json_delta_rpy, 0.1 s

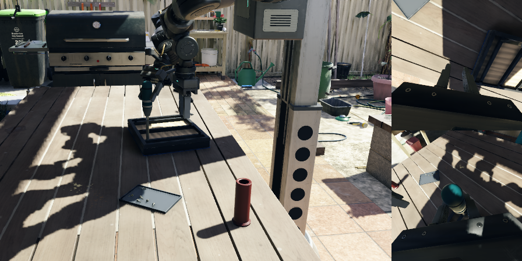R 489 154 203, 40 66 -63, 86 -51 2, 36. L 367 281 182, 0 0 -100, 25 -97 0, 28. Base. Camera 453 1439 543, -10 -93 -34, -99 10 2

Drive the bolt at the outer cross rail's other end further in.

{"right": {"grip": 0.00}}
